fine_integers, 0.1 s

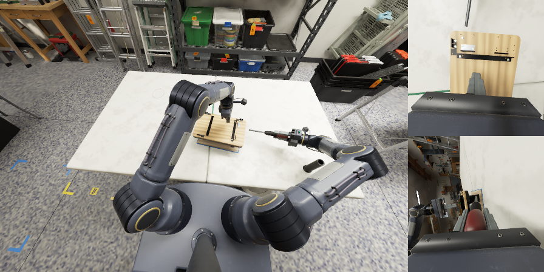R 525 -390 95, 34 89 -29, -10 -27 -96, 34. L 560 -92 153, -4 -20 -98, -98 18 0, 0. Base. Camera 42 4 798, 52 5 -85, 10 -100 0
52539,-39047,9473,-18423,3388,-2581,3400,56024,-9160,15274,19052,-22839,1982,0,0,0,0

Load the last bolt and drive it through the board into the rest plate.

52534,-39027,9521,-18396,3382,-2586,31,56018,-9137,15282,19049,-22837,1984,0,-2,-1,1
